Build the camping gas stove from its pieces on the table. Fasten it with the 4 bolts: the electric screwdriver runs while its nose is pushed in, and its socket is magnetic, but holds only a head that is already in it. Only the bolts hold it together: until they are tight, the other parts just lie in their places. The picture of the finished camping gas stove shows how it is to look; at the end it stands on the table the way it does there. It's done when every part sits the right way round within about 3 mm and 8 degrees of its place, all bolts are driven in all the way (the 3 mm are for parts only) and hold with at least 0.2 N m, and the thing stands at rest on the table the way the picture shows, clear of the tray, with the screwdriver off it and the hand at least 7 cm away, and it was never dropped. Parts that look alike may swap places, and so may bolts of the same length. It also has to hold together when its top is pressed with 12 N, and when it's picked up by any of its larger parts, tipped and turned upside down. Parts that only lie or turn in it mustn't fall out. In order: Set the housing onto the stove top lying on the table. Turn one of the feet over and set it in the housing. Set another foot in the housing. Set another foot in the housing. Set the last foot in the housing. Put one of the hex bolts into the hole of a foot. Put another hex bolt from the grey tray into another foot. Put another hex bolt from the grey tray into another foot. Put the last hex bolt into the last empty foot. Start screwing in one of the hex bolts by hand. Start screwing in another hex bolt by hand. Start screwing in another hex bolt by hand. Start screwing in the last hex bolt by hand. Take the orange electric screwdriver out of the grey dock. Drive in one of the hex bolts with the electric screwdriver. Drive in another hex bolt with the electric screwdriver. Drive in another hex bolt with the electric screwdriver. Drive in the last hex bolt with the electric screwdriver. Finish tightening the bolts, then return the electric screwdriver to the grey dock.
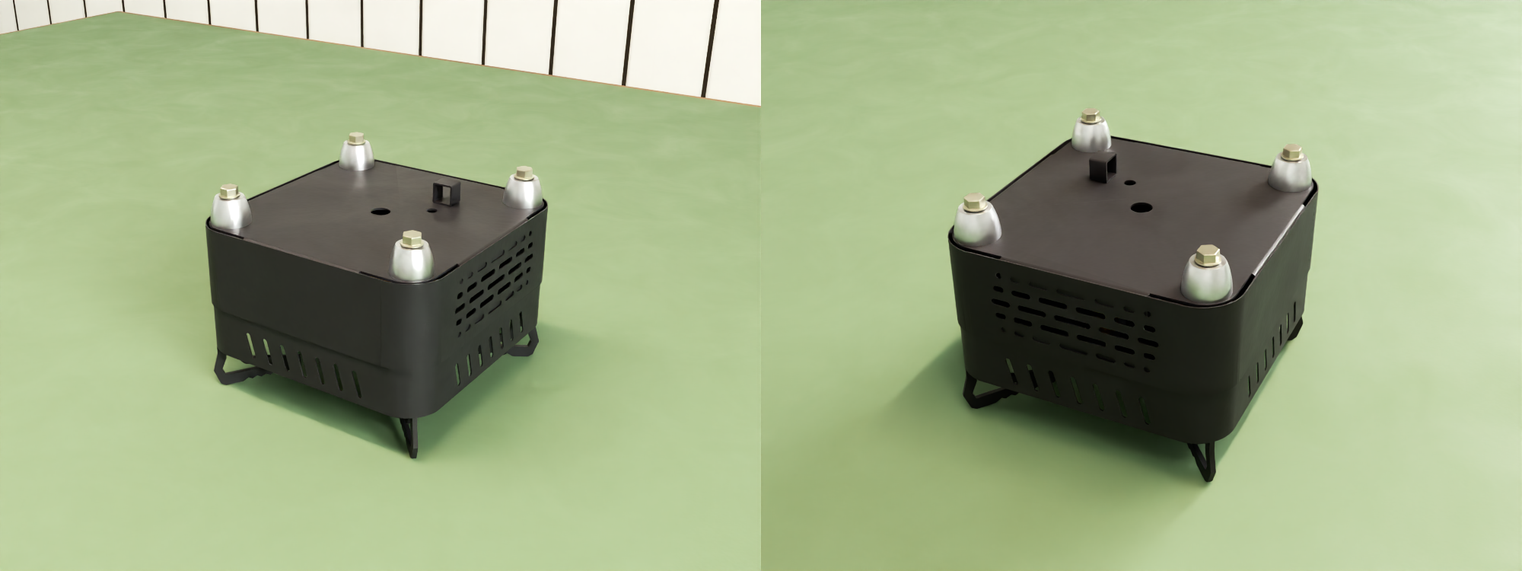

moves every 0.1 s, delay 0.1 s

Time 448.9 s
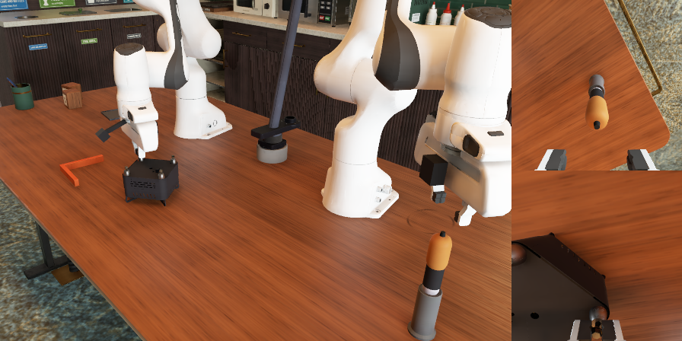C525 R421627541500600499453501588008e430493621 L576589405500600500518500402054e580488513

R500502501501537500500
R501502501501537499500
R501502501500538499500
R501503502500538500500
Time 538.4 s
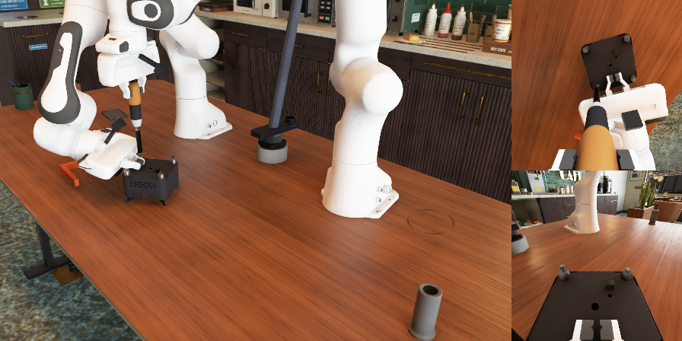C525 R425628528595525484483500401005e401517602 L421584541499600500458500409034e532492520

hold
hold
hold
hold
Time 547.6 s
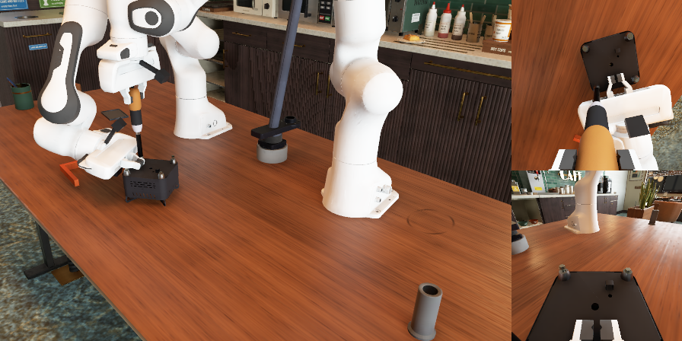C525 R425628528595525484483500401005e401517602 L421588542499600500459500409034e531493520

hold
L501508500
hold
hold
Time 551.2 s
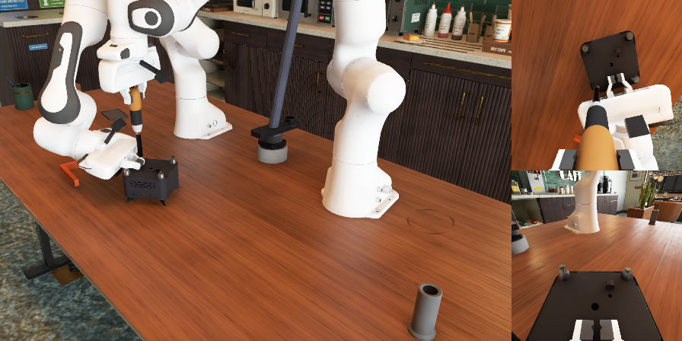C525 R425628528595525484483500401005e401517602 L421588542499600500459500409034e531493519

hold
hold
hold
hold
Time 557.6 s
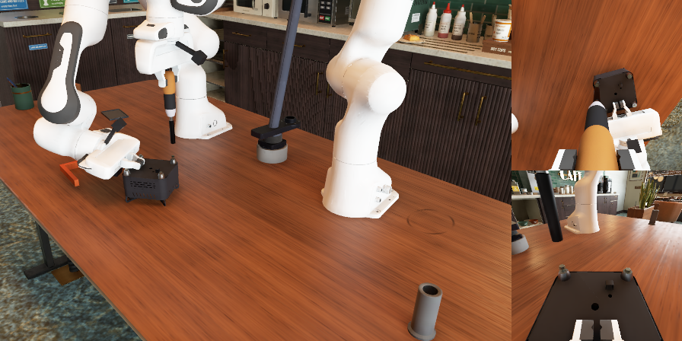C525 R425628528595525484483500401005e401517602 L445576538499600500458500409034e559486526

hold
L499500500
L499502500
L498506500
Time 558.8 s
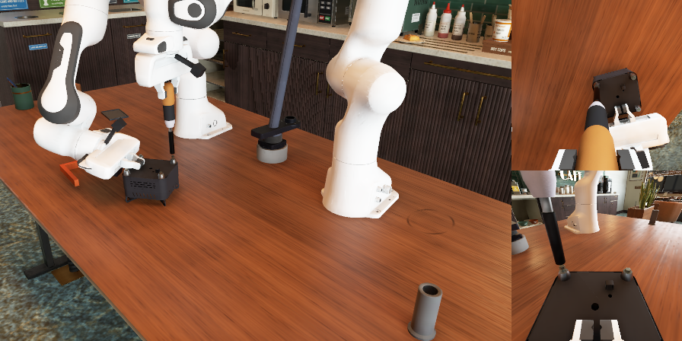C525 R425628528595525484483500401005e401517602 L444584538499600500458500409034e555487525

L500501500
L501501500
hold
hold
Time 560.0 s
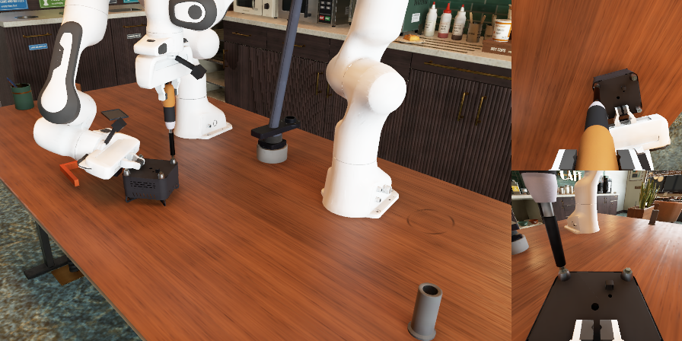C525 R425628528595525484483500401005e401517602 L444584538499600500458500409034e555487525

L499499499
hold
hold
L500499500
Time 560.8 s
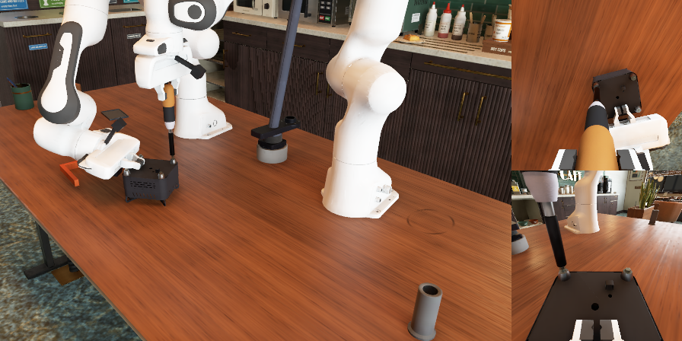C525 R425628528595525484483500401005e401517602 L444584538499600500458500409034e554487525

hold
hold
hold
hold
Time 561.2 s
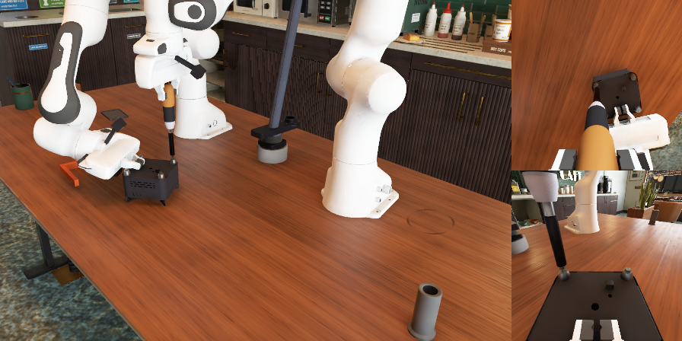C525 R425628528595525484483500401005e401517602 L444584538499600500458500409034e554487525

hold
hold
hold
hold
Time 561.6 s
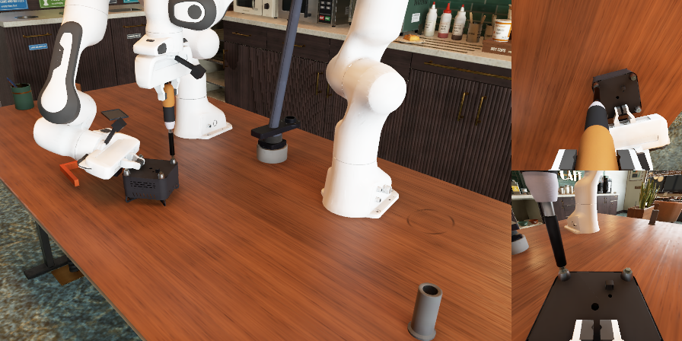C525 R425628528595525484483500401005e401517602 L444584538499600500458500409034e554487525

hold
hold
hold
hold
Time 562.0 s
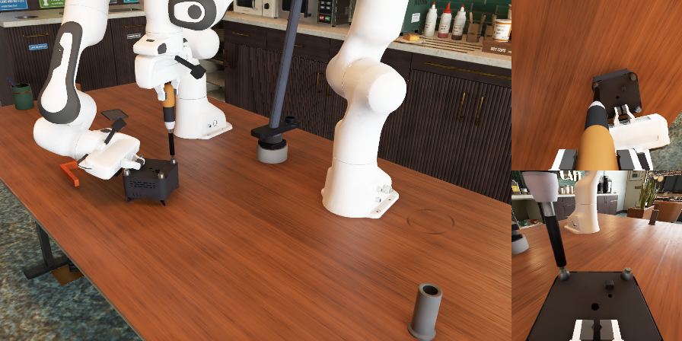C525 R425628528595525484483500401005e401517602 L444584538499600500458500409034e554487525

hold
hold
hold
hold
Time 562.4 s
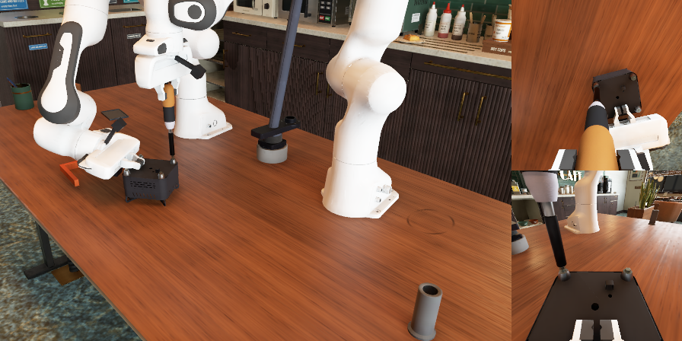C525 R425628528595525484483500401005e401517602 L444584538499600500458500409034e554487525

hold
hold
hold
hold
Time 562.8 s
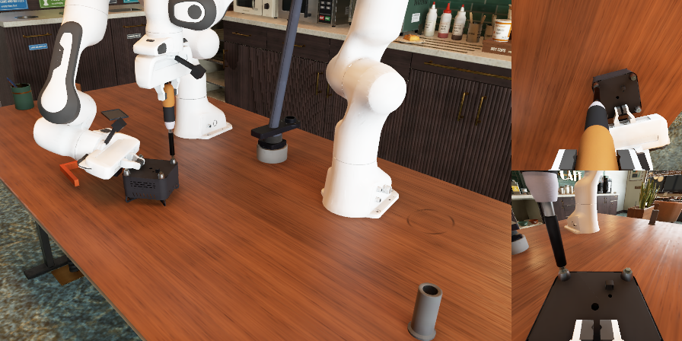C525 R425628528595525484483500401005e401517602 L444584538499600500458500409034e554487525

hold
L500499500
hold
hold
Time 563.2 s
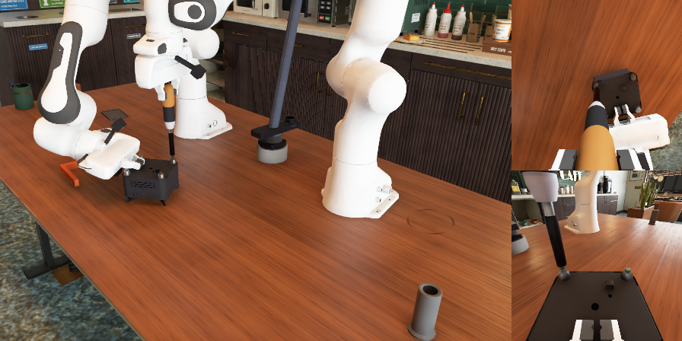C525 R425628528595525484483500401005e401517602 L444584538499600500458500409034e554487525

hold
hold
hold
L500499500
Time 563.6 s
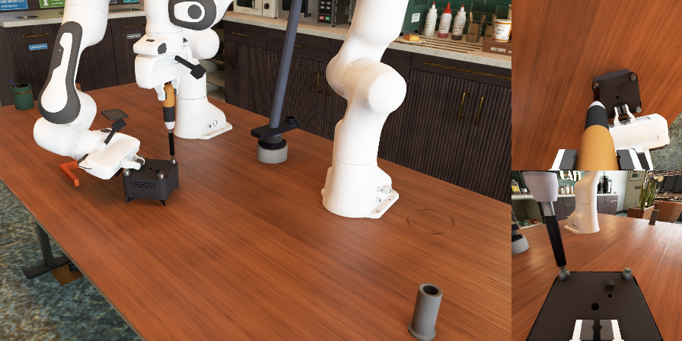C525 R425628528595525484483500401005e401517602 L444584538499600500458500409034e555487525

hold
hold
hold
hold
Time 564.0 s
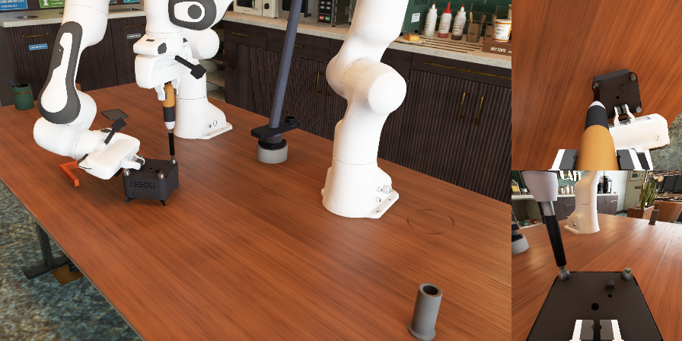C525 R425628528595525484483500401005e401517602 L444584538499600500458500409034e555487525

hold
L500501500
L500504500
L500506500
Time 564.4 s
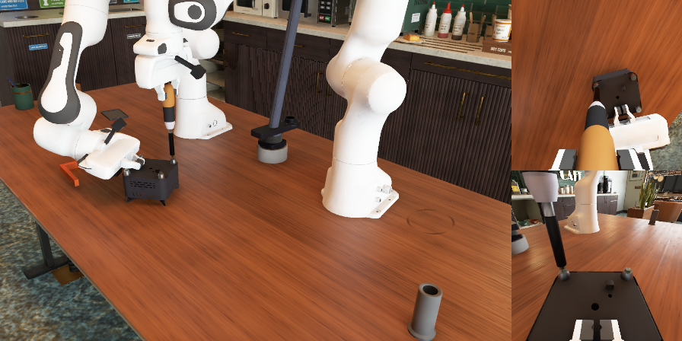C525 R425628528595525484483500401005e401517602 L444585538499600500458500409034e554487525

L501506500
L501508500
L501507500
L501506499500500499500
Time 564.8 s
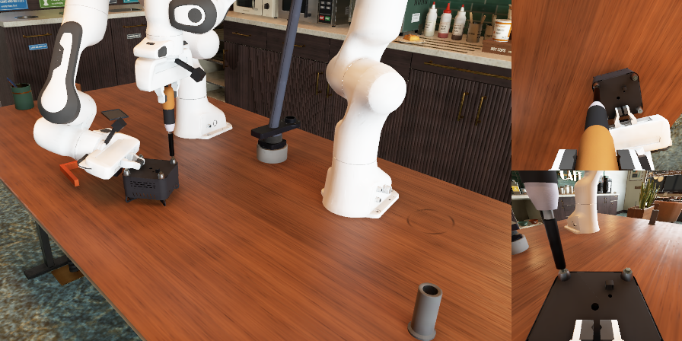C525 R425628528595525484483500401005e401517602 L444586538498600501458500409034e554487525

hold
L501507499
hold
hold
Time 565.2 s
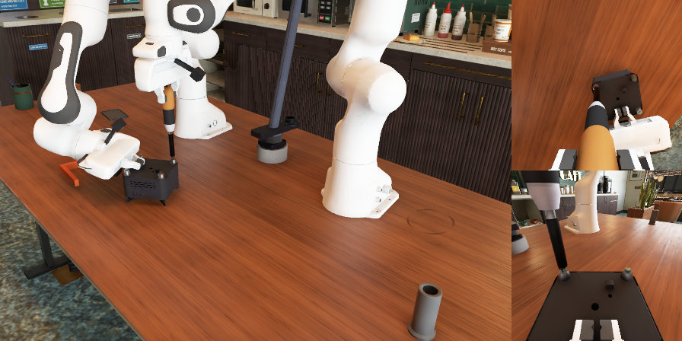C525 R425628528595525484483500401005e401517602 L443586538498600500458499409034e553487525

hold
L503508498
hold
hold
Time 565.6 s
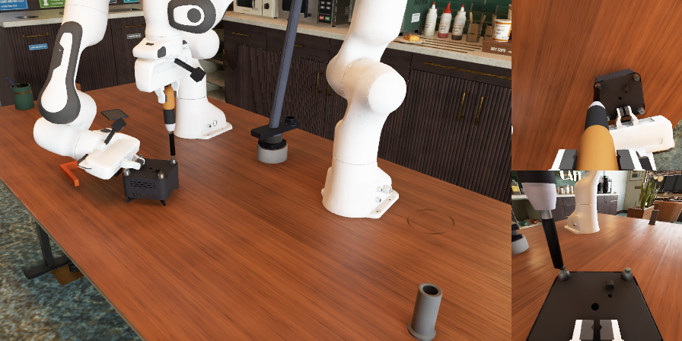C525 R425628528595525484483500401005e401517602 L444586537500600500459500409034e553487525

L501507501
hold
hold
hold
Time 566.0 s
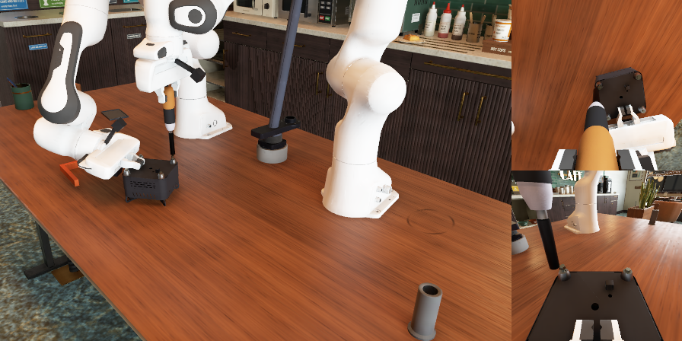C525 R425628528595525484483500401005e401517602 L444586538500600502458502409034e553487525

hold
hold
hold
hold
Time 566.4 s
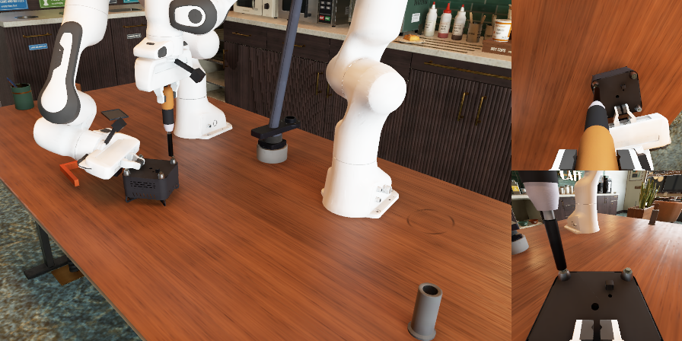C525 R425628528595525484483500401005e401517602 L443586538497600502458500409034e554487525

L503505499
L502503499
L500499501
L502496501
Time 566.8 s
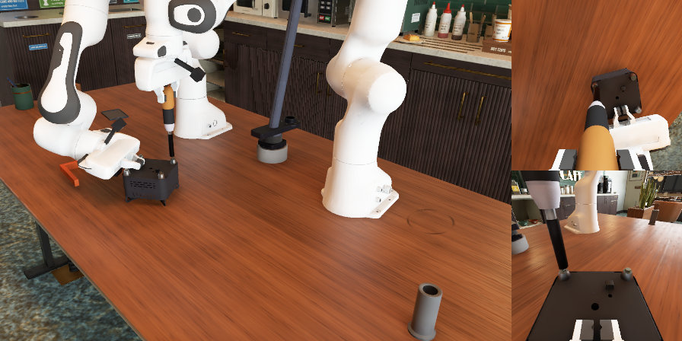C525 R425628528595525484483500401005e401517602 L444585538498600500458499409034e554487525

L502492499
L501485499500500500500
L500480501
L501482501500500501500
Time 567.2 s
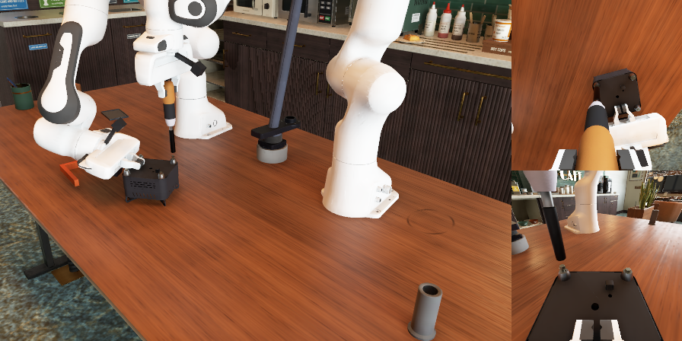C525 R425628528595525484483500401005e401517602 L444580538499600501458500409034e557486526

L501486501
L500490500
L499494499
hold
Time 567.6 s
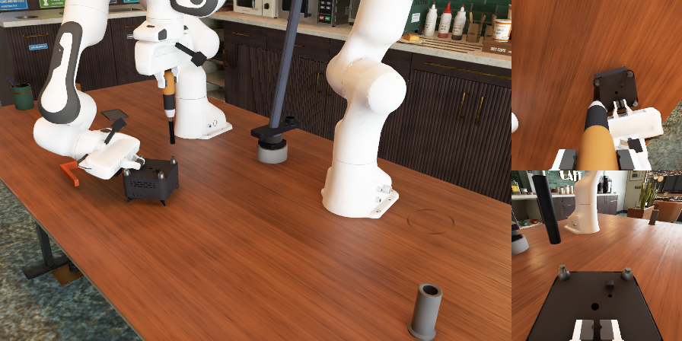C525 R425628528595525484483500401005e401517602 L444576538498600501458500409034e559486526

hold
L500499500
hold
hold
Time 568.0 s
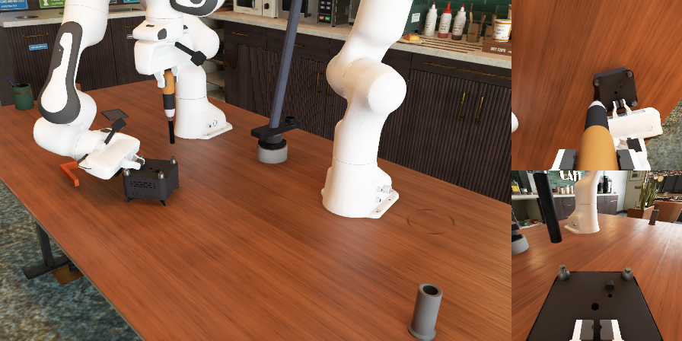C525 R425628528595525484483500401005e401517602 L444576538498600501458500409034e559486526

hold
hold
hold
hold
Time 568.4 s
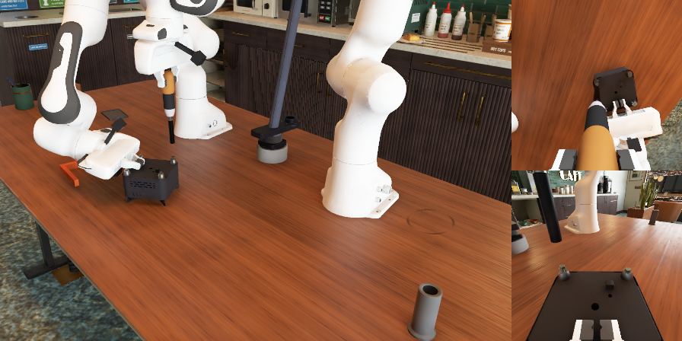C525 R425628528595525484483500401005e401517602 L444576538498600501458500409034e559486526

hold
hold
hold
hold
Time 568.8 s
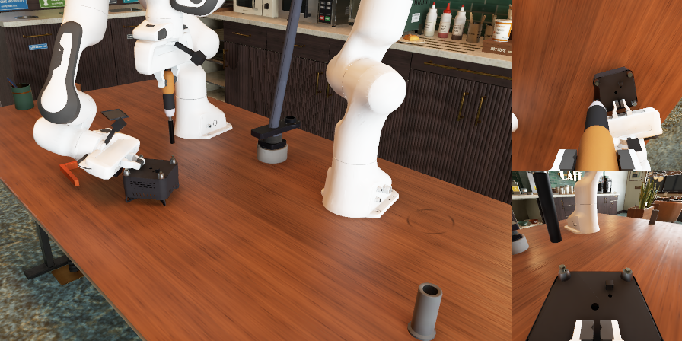C525 R425628528595525484483500401005e401517602 L444576538498600501458500409034e559486526

hold
hold
hold
hold
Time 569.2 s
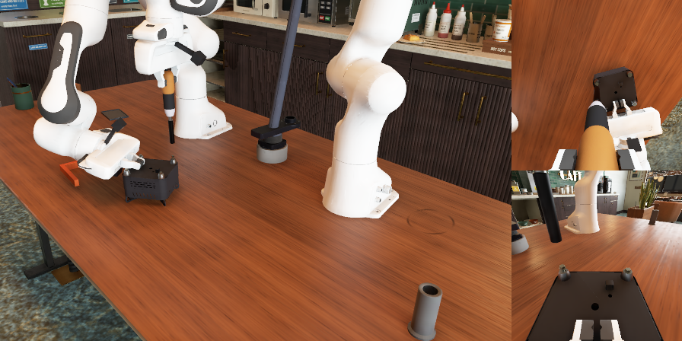C525 R425628528595525484483500401005e401517602 L444576538498600501458500409034e559486526

hold
hold
hold
hold
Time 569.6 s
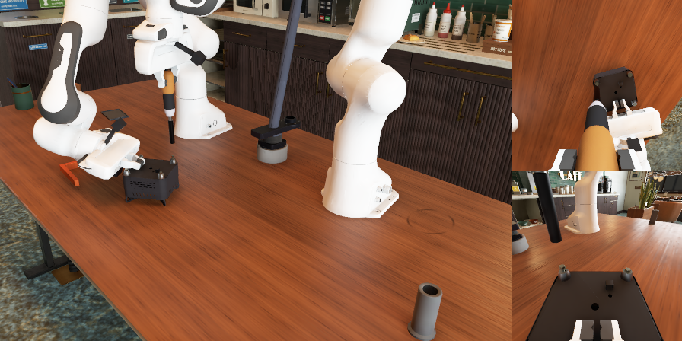C525 R425628528595525484483500401005e401517602 L444576538498600501458500409034e559486526

hold
hold
hold
hold
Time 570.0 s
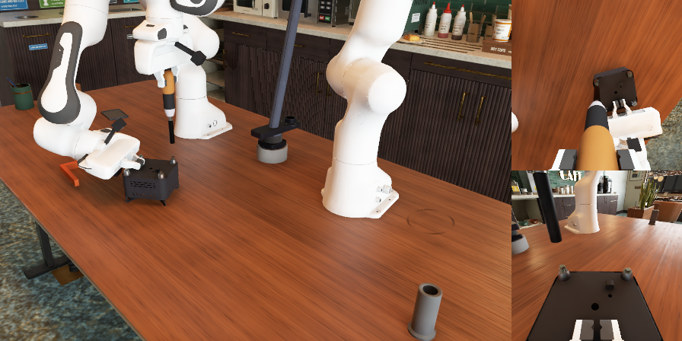C525 R425628528595525484483500401005e401517602 L444576538498600501458500409034e559486526

hold
hold
hold
hold
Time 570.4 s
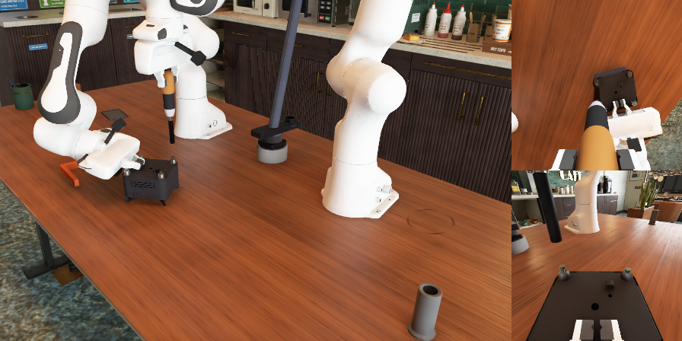C525 R425628528595525484483500401005e401517602 L444576538498600501458500409034e559486526

hold
hold
hold
hold
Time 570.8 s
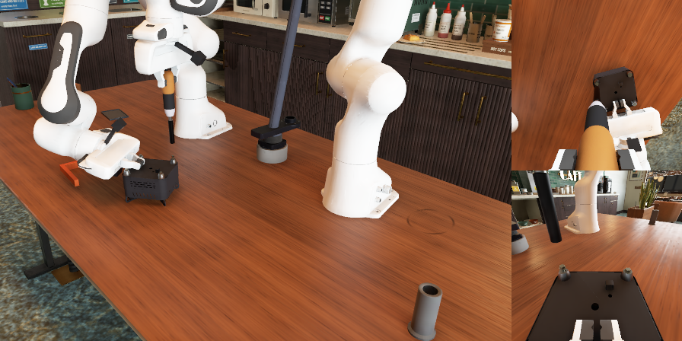C525 R425628528595525484483500401005e401517602 L444576538498600501458500409034e559486526

hold
hold
hold
hold
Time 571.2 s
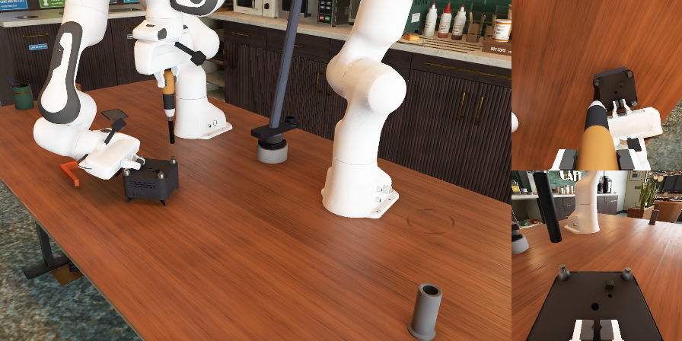C525 R425628528595525484483500401005e401517602 L444576538498600501458500409034e559486526

hold
hold
hold
hold
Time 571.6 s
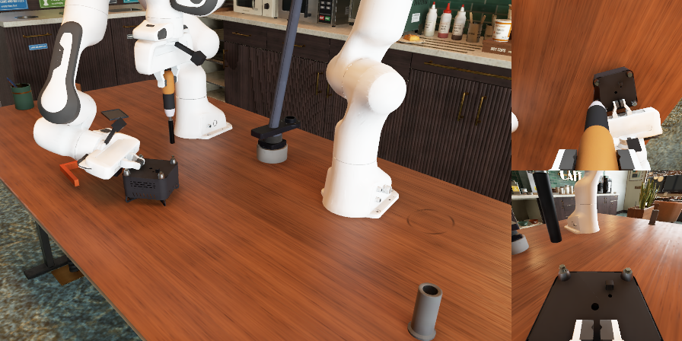C525 R425628528595525484483500401005e401517602 L444576538498600501458500409034e559486526

hold
hold
hold
hold
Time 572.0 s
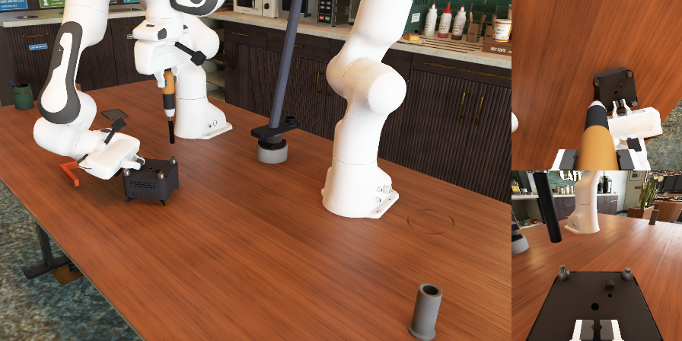C525 R425628528595525484483500401005e401517602 L444576538498600501458500409034e559486526

hold
hold
hold
hold
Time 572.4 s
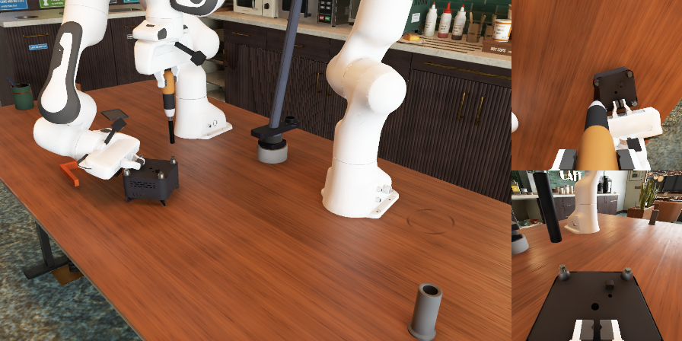C525 R425628528595525484483500401005e401517602 L444576538498600501458500409034e559486526

hold
L500501500
L500504500
L499509500
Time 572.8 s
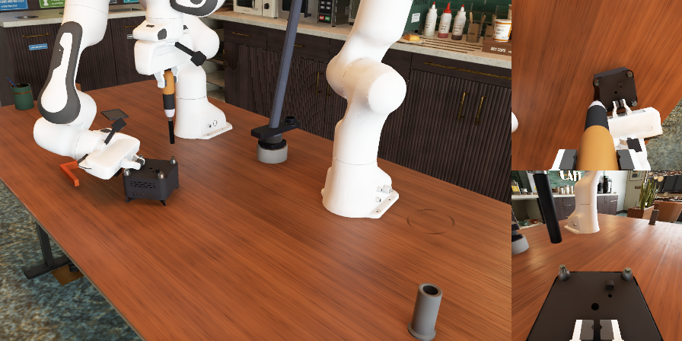C525 R425628528595525484483500401005e401517602 L444577538498600501458500409034e559486526

L498513500
L499513500
L500510499
L500507499
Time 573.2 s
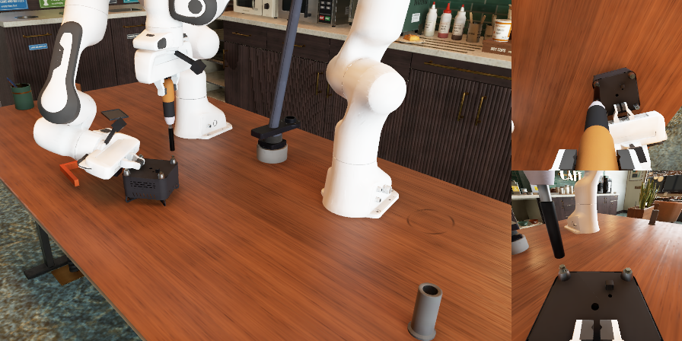C525 R425628528595525484483500401005e401517602 L444582538498600501458500409034e556487526

L500505500
L500503501
L499502500
L499502500
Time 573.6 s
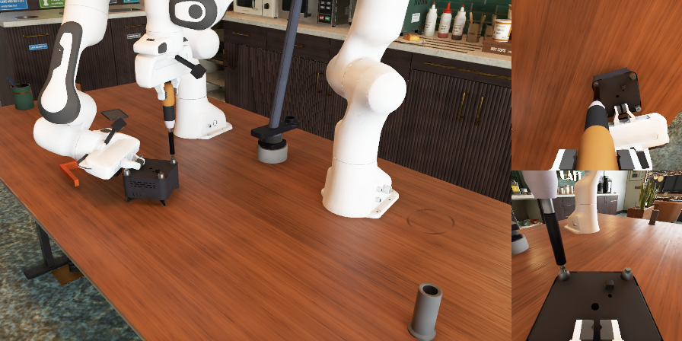C525 R425628528595525484483500401005e401517602 L444584538498600501458500409034e555487525

L500502500501500500500
hold
hold
hold
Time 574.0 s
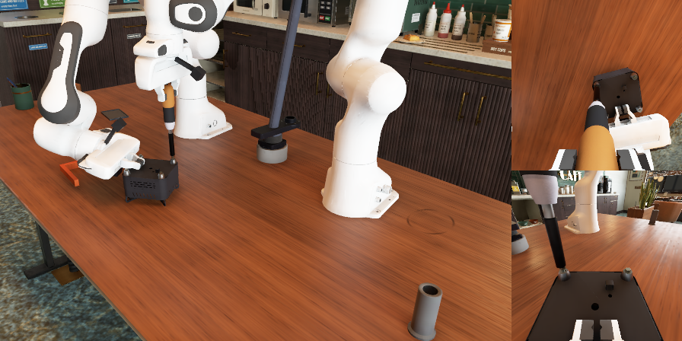C525 R425628528595525484483500401005e401517602 L444585538498600502458501409034e554487525

hold
hold
hold
hold
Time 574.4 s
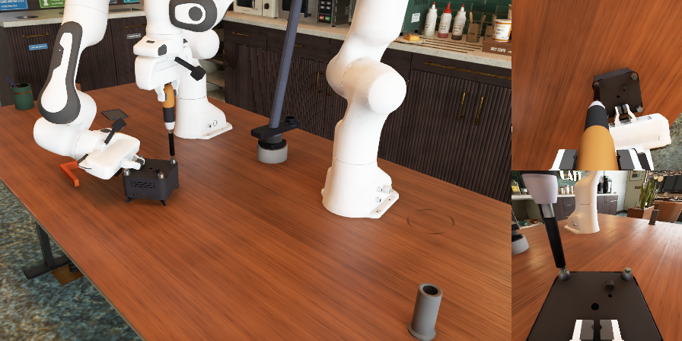C525 R425628528595525484483500401005e401517602 L444585538498600502458501409034e554487525

hold
hold
hold
hold
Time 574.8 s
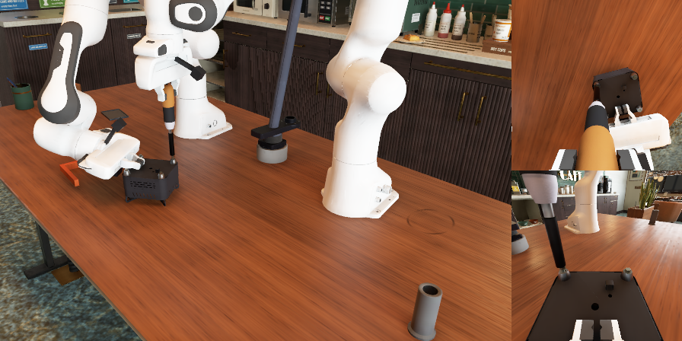C525 R425628528595525484483500401005e401517602 L444585538498600502458501409034e554487525

hold
L501498499
hold
hold
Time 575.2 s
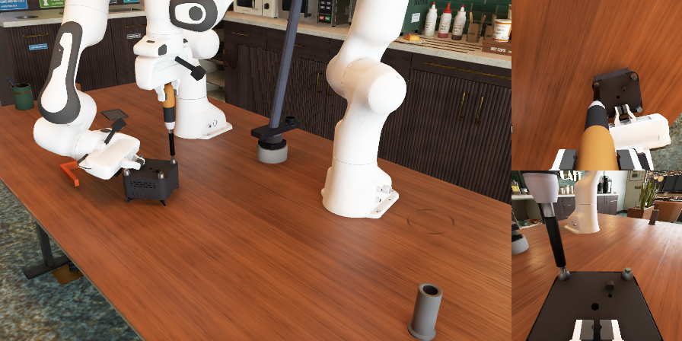C525 R425628528595525484483500401005e401517602 L444584537498600502458501409034e555487525

L500499500499500500500
hold
hold
hold
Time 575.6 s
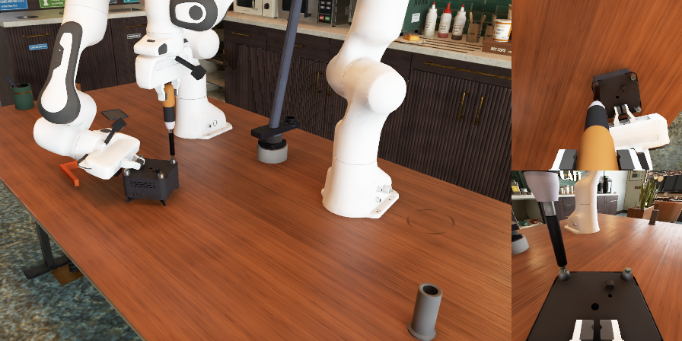C525 R425628528595525484483500401005e401517602 L444584537498600501458500409034e555487525

hold
hold
hold
hold
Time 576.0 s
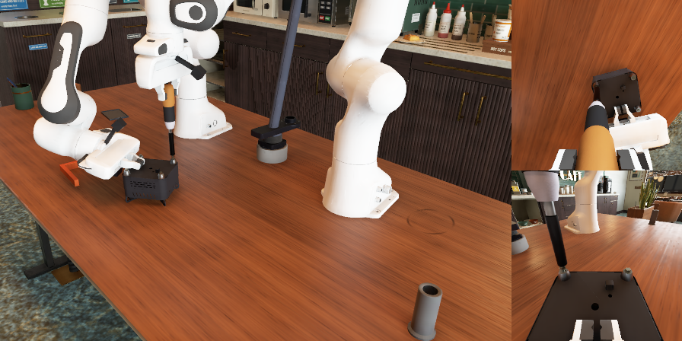C525 R425628528595525484483500401005e401517602 L444584537498600501458500409034e555487525

hold
L500500500
hold
hold
